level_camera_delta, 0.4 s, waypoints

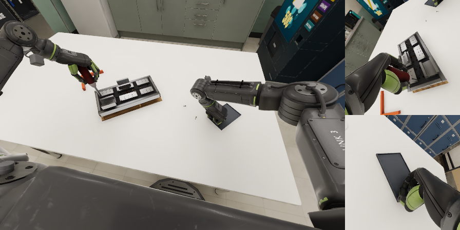R 211 560 355, -1 100 1, 95 1 -30, 0, tips 18 40 104, 19 55 105, 7 43 67, -10 40 60, -21 39 54. L -356 384 450, -2 100 0, -84 -2 -54, 25, tips 16 -22 124, 24 -61 125, 6 -64 126, -10 -43 56, -22 -42 51. Base. Head 12 56. Camera 556, 0 83 56, 100 0 0

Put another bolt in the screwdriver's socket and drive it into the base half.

R500503499500500500500t500500501i500500502m500501498r499503498l500501499 L499506500500500501485t497472492i497514495m500514493r500501500l501501500 B500500500
